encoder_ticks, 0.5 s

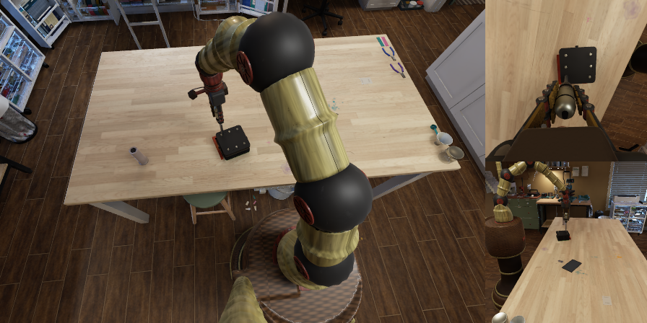R joints -23 24 26 84 -1 45 96, 606 234 220, 1 -2 -100, -95 -31 0, 32. Torso joints 271. Base. Camera 35 187 980, 42 -4 -91, -9 -100 0
1791,2321,2347,3001,2033,2564,3136,32,271,0,0,2048

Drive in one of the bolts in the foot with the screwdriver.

1795,2331,2353,3000,2052,2555,3120,0,270,0,0,2048
